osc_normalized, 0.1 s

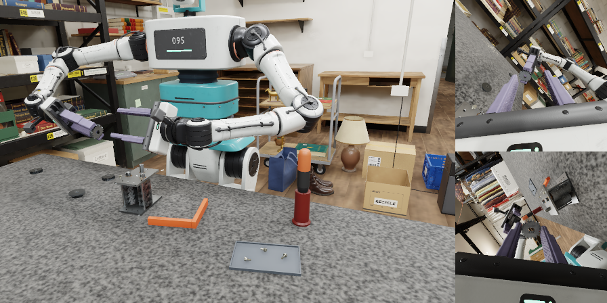R 415 -144 212, -1 97 -24, -60 -20 -77, 43. L 429 -18 248, -1 -100 0, -50 0 86, 60. Base. Camera 1063 647 451, -84 -44 -32, -45 89 -3

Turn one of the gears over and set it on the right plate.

[0.018, 0.070, 0.048, 0.094, 0.155, -0.030, 0.52, 0.000, 0.000, 0.000, 0.000, 0.000, 0.000, 0.06, 0.000, 0.000, 0.000]
